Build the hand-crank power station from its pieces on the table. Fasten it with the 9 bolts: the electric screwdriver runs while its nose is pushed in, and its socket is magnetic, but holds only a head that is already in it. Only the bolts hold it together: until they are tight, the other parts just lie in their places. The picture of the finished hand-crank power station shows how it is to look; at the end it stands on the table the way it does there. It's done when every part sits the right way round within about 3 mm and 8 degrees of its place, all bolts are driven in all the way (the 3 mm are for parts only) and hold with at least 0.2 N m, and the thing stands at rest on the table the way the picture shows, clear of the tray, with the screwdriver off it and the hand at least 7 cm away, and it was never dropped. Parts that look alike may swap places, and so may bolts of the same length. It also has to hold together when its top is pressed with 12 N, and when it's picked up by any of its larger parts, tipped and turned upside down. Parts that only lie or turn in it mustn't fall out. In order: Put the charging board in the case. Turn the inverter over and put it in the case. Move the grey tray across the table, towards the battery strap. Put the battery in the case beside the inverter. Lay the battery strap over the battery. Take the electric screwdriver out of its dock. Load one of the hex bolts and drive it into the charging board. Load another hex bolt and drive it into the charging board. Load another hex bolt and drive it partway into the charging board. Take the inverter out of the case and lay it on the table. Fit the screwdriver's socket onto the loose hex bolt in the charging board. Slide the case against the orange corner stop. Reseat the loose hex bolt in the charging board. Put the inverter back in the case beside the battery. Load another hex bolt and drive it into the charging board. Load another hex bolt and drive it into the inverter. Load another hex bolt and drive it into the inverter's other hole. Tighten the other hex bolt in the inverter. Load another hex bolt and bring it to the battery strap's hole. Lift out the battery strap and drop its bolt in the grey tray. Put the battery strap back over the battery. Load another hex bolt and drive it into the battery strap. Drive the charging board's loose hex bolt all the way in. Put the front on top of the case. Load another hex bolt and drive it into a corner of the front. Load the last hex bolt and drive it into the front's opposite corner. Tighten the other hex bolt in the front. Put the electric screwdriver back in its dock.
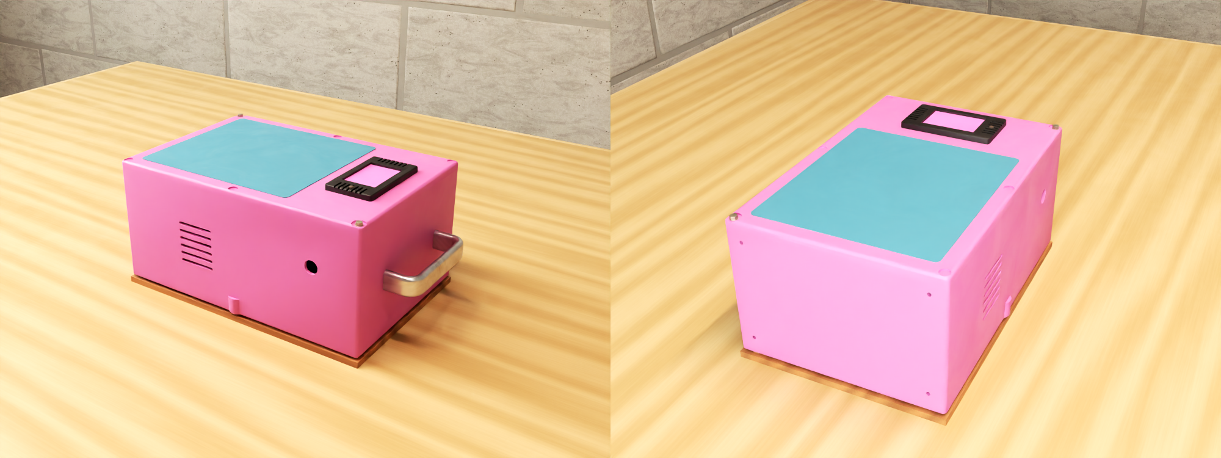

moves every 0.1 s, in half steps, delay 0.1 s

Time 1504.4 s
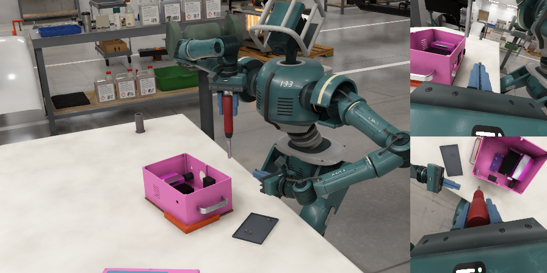C522 R515624605499600498406499534034e478586672 L532671597442509581581500558002e633637555

R577502469 L492498512
R557512476 L498502504
R535514485
R514512495
